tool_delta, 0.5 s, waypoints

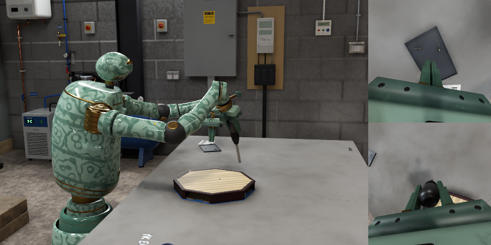R 212 399 1877, 36 86 37, 72 0 -70, 36. L 140 563 2369, -6 98 -19, -85 4 52, 2. Base. Camera 1373, 0 19 98, 100 2 0

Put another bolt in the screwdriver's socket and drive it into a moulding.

R535404544509520490490 L490509504502514390498 B500500500
